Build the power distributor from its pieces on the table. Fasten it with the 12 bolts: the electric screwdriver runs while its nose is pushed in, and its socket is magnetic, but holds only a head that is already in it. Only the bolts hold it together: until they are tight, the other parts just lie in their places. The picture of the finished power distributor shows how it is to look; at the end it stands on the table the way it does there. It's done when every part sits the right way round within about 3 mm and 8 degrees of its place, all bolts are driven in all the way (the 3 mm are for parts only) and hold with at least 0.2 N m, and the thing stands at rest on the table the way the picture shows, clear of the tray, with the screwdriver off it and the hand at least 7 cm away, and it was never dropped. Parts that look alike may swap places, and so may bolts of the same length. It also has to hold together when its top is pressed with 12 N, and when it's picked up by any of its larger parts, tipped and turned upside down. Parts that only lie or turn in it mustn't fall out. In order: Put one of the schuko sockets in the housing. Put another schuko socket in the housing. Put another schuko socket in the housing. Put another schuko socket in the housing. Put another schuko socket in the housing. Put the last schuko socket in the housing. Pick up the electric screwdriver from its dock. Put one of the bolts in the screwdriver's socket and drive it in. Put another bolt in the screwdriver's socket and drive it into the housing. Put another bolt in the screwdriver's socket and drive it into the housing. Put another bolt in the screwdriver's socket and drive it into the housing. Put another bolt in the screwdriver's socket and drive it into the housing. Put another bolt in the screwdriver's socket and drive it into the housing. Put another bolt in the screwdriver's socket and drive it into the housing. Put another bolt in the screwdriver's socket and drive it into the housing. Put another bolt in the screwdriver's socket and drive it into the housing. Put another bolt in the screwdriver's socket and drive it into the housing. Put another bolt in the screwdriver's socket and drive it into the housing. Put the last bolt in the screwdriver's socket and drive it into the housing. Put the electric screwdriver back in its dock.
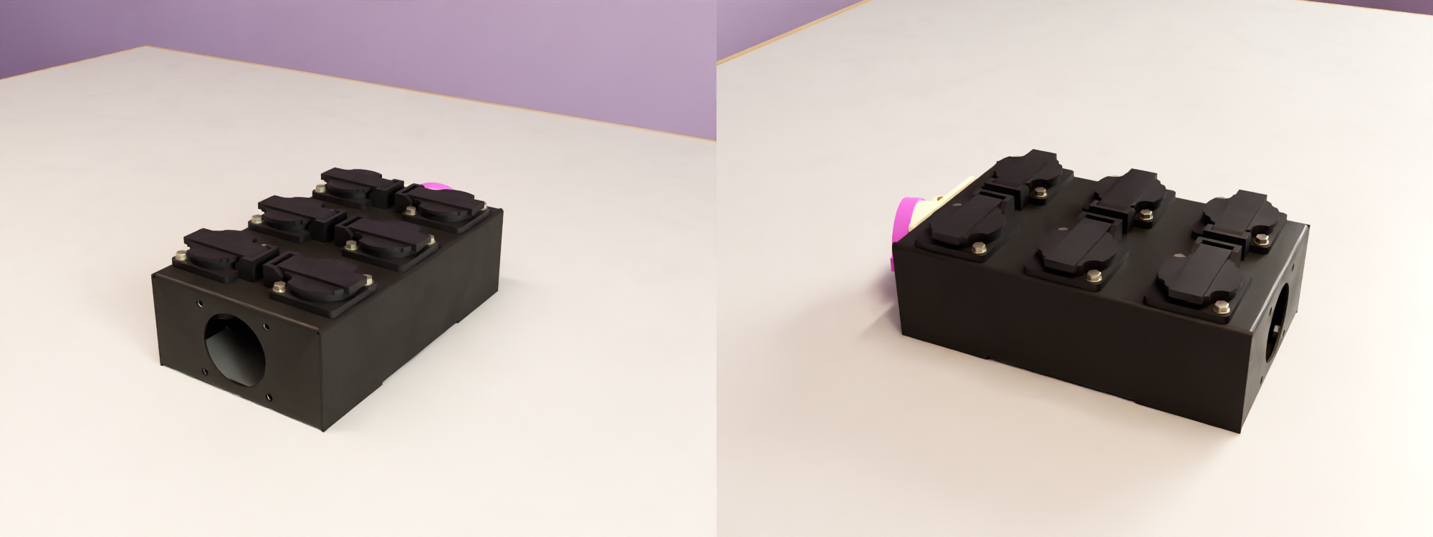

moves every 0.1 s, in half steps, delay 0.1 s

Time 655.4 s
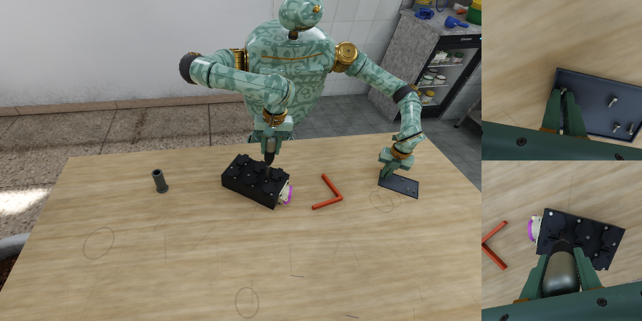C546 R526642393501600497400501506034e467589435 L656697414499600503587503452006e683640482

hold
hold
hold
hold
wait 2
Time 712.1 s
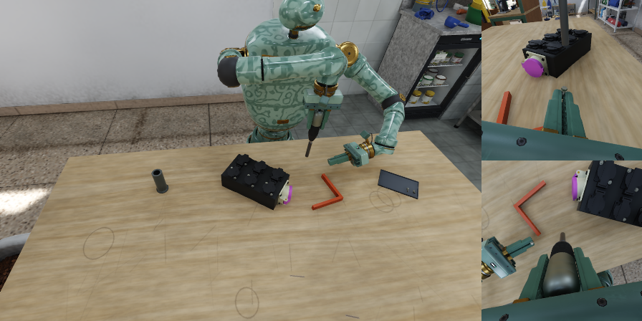C546 R567634414501600494400501506034e497589430 L588676416404522484489523597003e676656486

L434488507533486534500
L439490503525490525500
L444492499514494514500
L449496496507496506500
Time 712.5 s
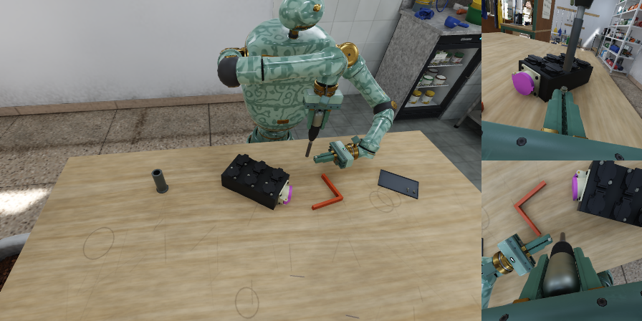C546 R567634414501600494400501506034e497589430 L575675417402507479479501598003e670663485

L458498493
L465500494
L480500497
L494498500500500500500
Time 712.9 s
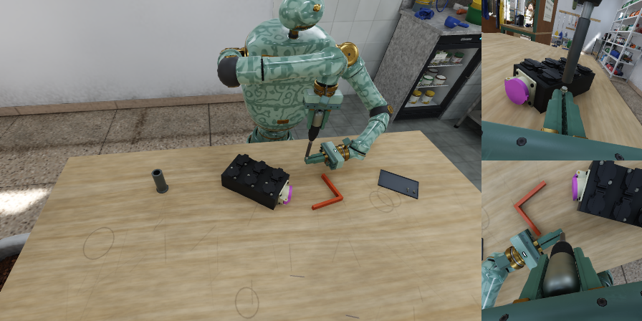C546 R567634414501600494400501506034e497589430 L567675415403506479479500598003e666665482

hold
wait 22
R499498503
R498502501
R498506501
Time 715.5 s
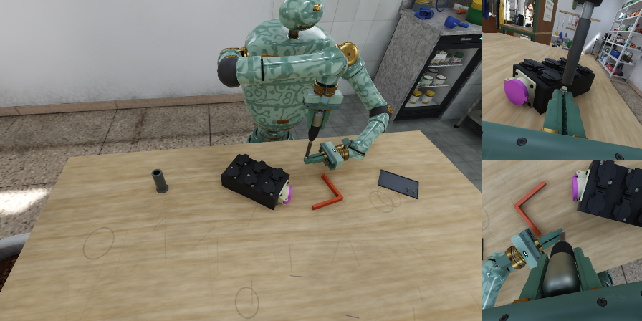C546 R567634414501600494400501506034e497589429 L568674416402506479479500598003e666665482

R500508500
R501508502
R501508502
R499510503
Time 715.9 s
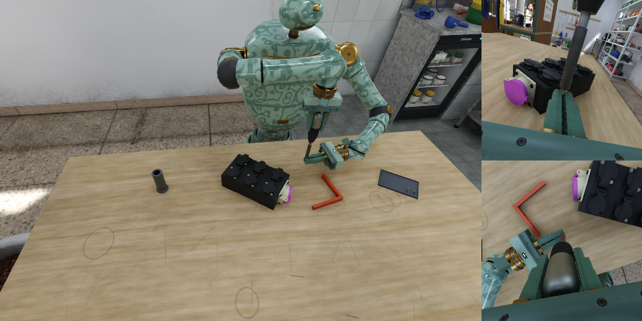C546 R567636414501600494400501506034e497590429 L568675416402506479479500598003e666665482

R499510503
hold
hold
R500506500
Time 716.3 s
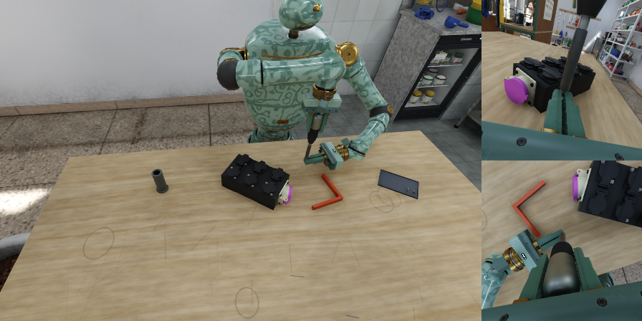C546 R567637414501600494400501506034e497591429 L568675416403507479479500598002e666665482

hold
R499506503
R499506503
hold
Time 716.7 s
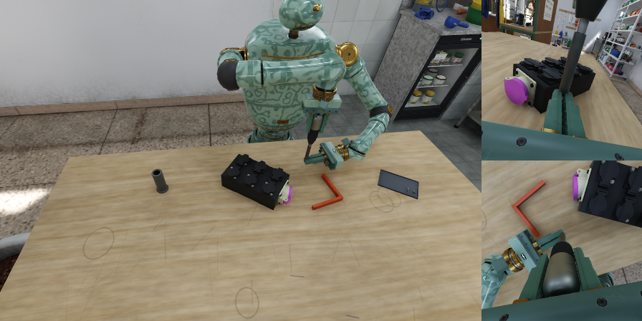C546 R567637414501600494400501506034e497591429 L568675415402507479479500598003e666665482

R500506500
hold
R499506503
R499506503
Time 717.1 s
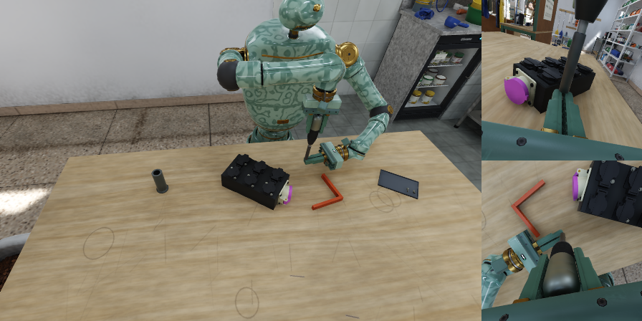C546 R567638414501600494400501506034e497591429 L568675415402507479479500598003e666665482

hold
R501506502
hold
R499506503
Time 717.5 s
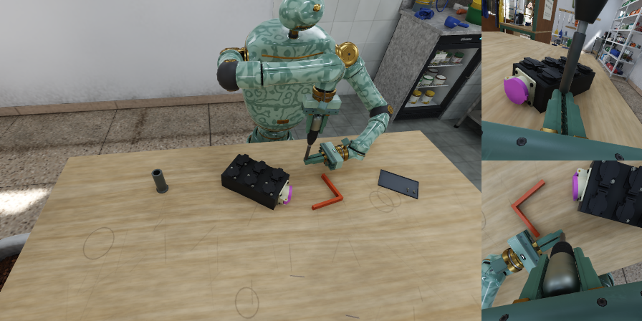C546 R567638414501600494400501506034e497592429 L568675416402507479479500598003e666665481

hold
hold
hold
hold
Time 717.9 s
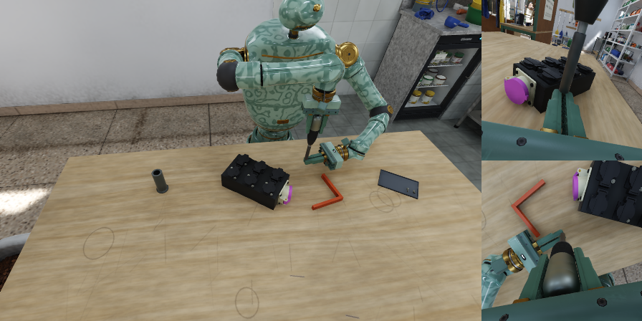C546 R567638414501600494400502506034e496592429 L567675416402507479479500598004e666665482

Re499472509
hold
hold
hold
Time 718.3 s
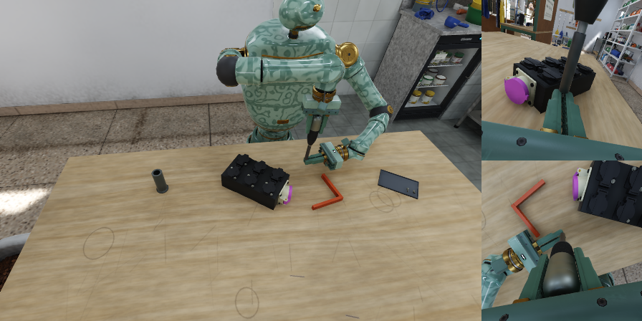C546 R567638414501600494400501506034e496588430 L568675416402507479479500598004e666665482

hold
hold
R501506502
hold
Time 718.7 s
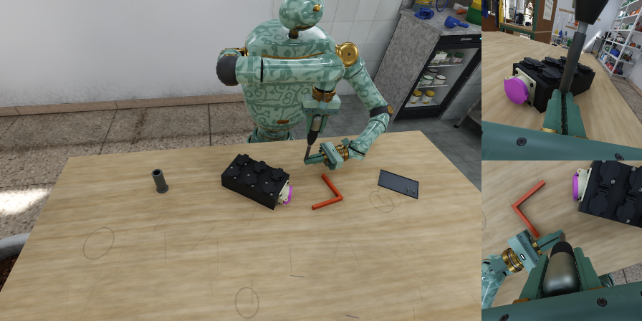C546 R567638414501600494400501506034e496588430 L568675416402507479479500598004e666665482

L498496501499500503506
L498494501
hold
hold
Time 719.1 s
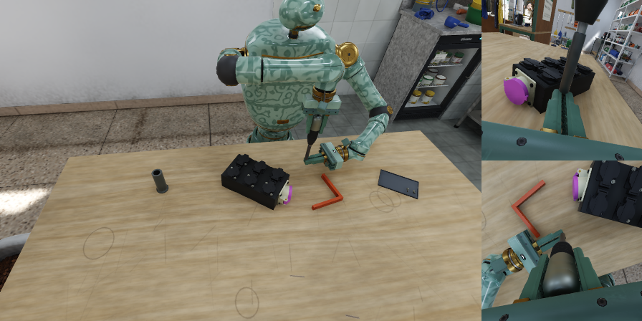C546 R567638414501600494400501506034e496588430 L567675415402506479479500598004e666665482

hold
hold
L501494502
L501496502
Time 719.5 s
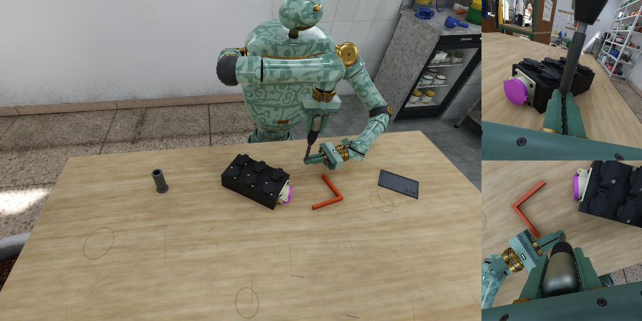C546 R567638414502600494400502506034e496588430 L567675416402506479479500598004e666665482

L501494502
hold
hold
L500496500
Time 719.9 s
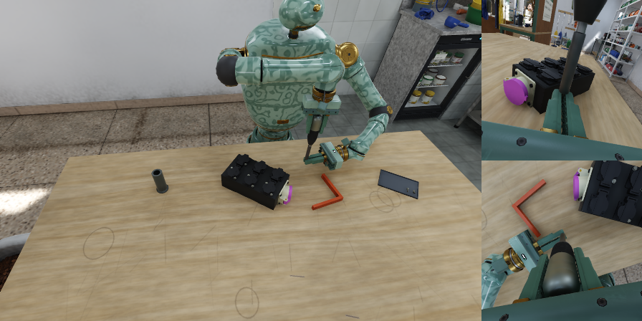C546 R567638414501600494400502506034e496588430 L567675416402506479479500598003e666665482

L500494500
hold
hold
hold
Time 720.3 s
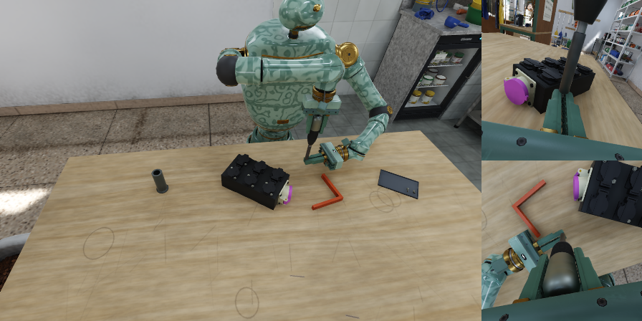C546 R567638414501600494400501506034e496588430 L567675415402506479479500598003e666665482

hold
L500494500501500502515
L499496503500498500512
R499506503
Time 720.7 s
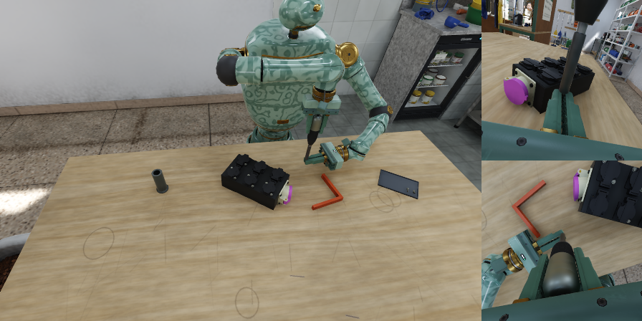C546 R567638414500600495400501506034e496588430 L568675415402506479479500598017e666665482

hold
hold
L510502505
L528504506
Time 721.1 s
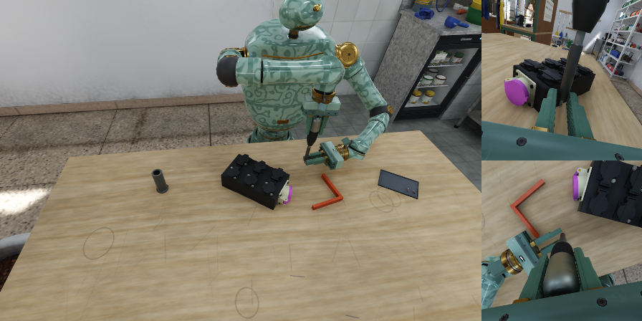C546 R567639414501600494400501506034e496589430 L568674416403506479479500598015e667665482

R496488501 L554506507503498497500
R487478499 L577506504507496491500
R466476496 L591508496514490481500
R441486491 L597510483521484470500
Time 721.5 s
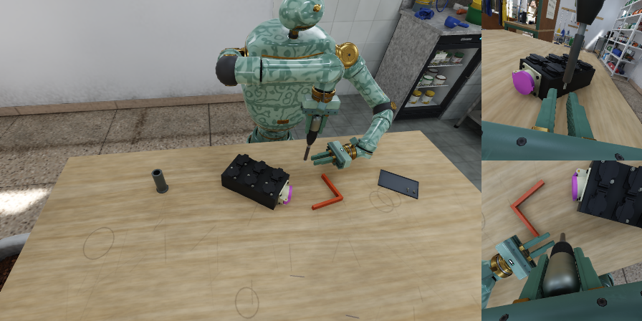C546 R565637414501600494400501506034e493587430 L581676416404511476476497597015e675659488

R422494488 L600512476525480464500
R417496486 L603512472527480464500
R418496487 L604510474527480464500
R418496487 L606512475528480461500
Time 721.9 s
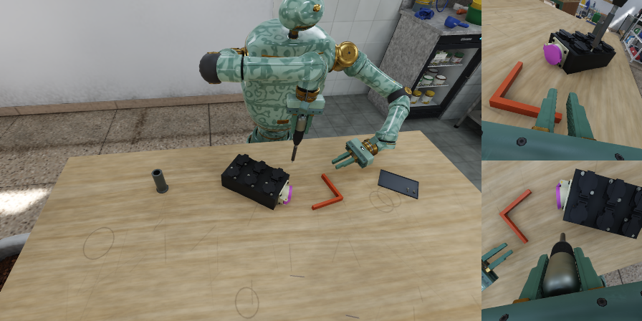C546 R549636411501600494400502506034e477587433 L602678411414540468461488591015e685642489

R418496487 L606512475527478459500
R419496487 L604510476527478459500
R429500489 L605510478528478461500
R441504491 L606510480528480461500e499462481
